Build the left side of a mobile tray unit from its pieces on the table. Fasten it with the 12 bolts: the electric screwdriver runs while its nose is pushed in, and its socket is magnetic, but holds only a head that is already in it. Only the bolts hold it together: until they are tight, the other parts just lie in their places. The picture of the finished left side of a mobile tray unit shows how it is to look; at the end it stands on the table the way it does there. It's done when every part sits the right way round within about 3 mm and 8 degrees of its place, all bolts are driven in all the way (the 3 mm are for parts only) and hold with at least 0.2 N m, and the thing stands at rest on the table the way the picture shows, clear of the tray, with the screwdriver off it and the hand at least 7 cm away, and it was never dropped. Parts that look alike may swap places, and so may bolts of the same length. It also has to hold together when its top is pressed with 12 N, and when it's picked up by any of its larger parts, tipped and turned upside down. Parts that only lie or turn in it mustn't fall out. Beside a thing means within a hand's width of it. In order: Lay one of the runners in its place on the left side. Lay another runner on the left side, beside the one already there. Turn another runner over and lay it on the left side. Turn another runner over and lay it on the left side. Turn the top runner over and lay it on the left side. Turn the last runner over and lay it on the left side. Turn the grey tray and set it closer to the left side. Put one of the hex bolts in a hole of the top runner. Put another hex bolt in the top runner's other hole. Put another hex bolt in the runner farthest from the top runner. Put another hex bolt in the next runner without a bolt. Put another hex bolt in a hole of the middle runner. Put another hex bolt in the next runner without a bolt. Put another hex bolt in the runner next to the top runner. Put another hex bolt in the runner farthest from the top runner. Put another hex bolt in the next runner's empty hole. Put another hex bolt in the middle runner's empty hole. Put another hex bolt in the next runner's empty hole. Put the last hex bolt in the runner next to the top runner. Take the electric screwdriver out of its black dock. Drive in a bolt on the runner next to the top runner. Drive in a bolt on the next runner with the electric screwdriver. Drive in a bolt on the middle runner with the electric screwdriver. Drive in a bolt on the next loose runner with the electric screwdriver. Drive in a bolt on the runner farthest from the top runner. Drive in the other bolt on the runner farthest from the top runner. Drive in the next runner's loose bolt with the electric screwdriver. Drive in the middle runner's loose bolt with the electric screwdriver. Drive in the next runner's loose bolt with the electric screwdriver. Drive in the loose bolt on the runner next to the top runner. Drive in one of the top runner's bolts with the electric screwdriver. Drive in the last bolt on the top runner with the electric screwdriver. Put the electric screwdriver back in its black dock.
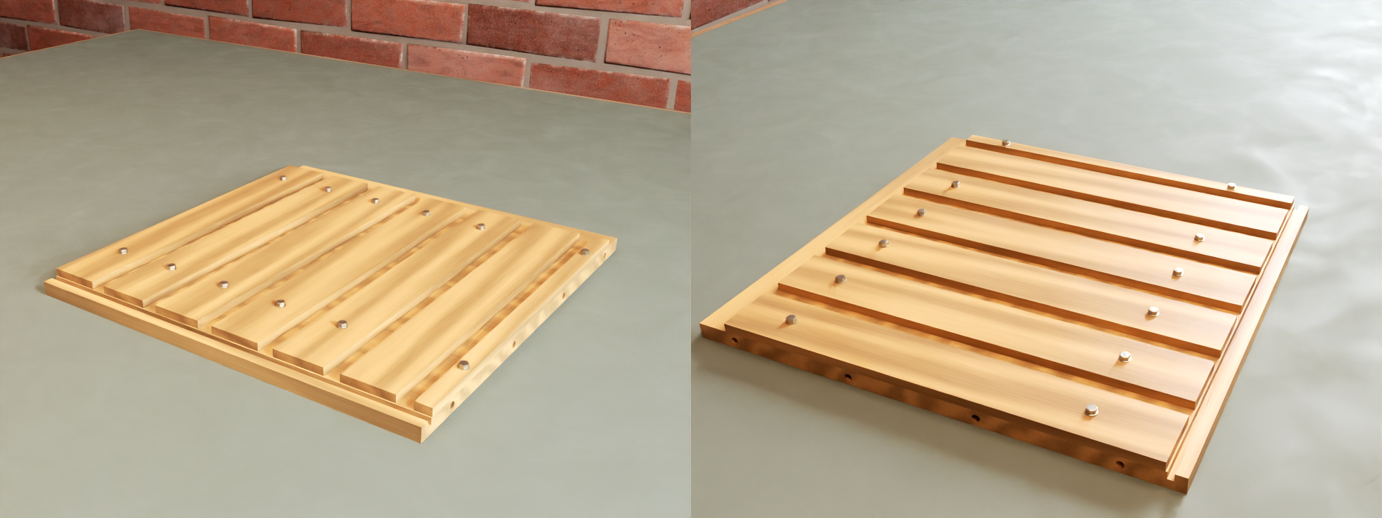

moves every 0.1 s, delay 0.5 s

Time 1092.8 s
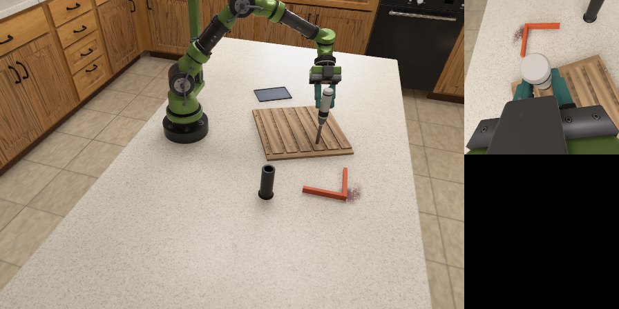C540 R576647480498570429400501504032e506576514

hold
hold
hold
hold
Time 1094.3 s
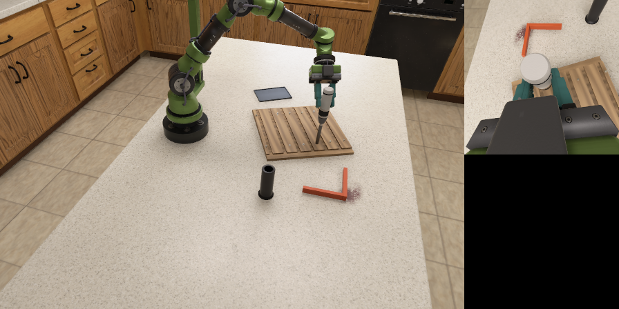C540 R576646480500571429400501500032e504575514

R520494502499502500500
R523496503499502500500
R522499503499502500500
R517502502
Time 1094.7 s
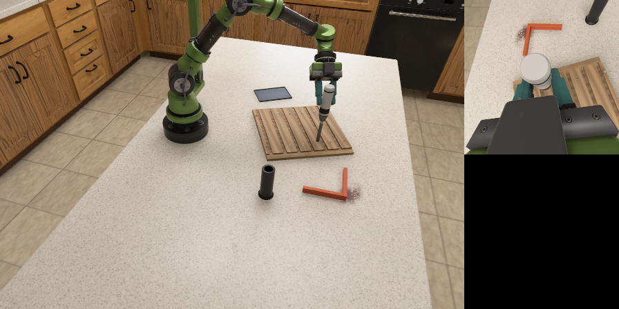C540 R577644480500571430400501500032e504575514

R511503501500501500500
hold
hold
hold
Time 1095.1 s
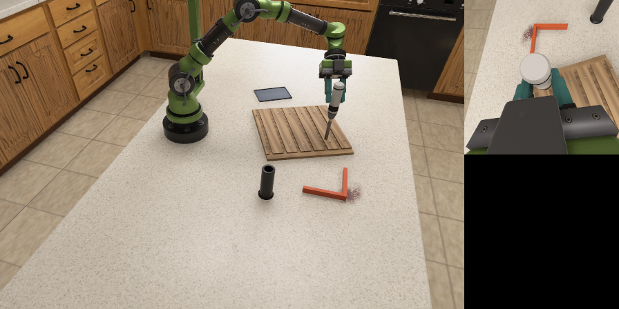C540 R587643482498571429400500504032e512582515

hold
hold
hold
hold
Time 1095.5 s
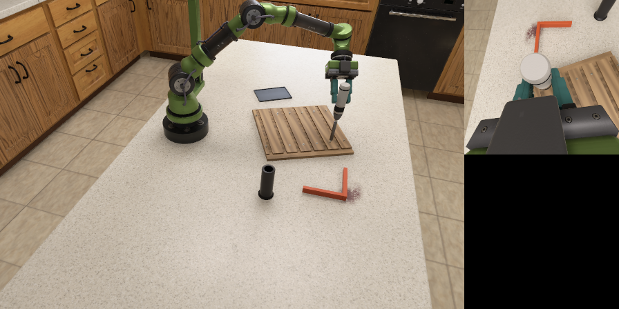C540 R588644482497571429400500504032e515585516

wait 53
R500500501
R499502501
R499503500
R500502500
R500502500
R500502500
hold
R500501500
R500501500
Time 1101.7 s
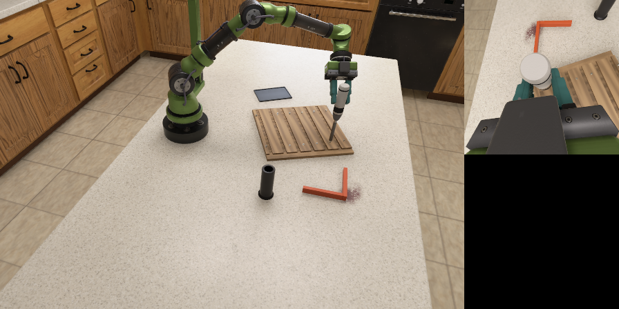C540 R588645482497571429400500504032e515585516

R500502500
R500504500
R500505501
R500505501
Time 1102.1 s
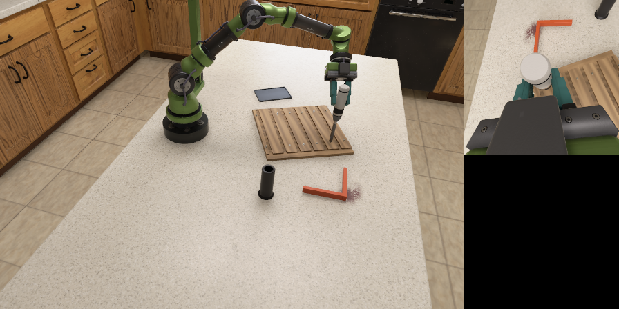C540 R588645482497571429400500504032e515585516

R500506501
R500506500
R500506500
R500506500
hold
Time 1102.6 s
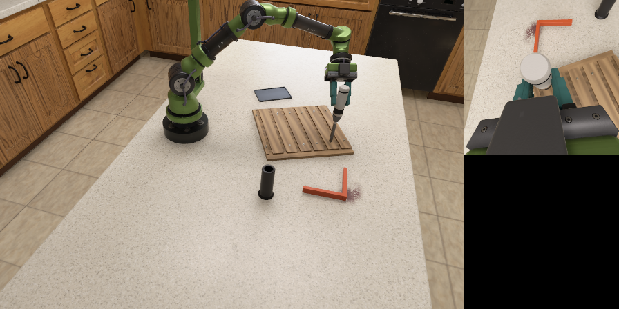C540 R588646482497570429400500504032e515586516

R499506500
hold
hold
R500506500
